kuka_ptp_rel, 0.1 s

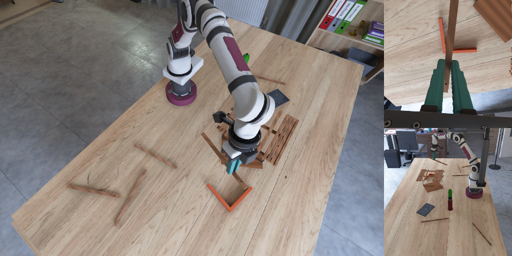R joints 34 36 69 -24 77 -30, 427 -303 238, 13 -13 -98, 43 90 -6, 10. Camera 410 -489 725, -28 41 -87, 82 57 0

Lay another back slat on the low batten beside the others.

PTP_REL {A1 -2.29, A2 -2.14, A3 3.32, A4 0.15, A5 -0.81, A6 10.49}
GRIP(7.1)
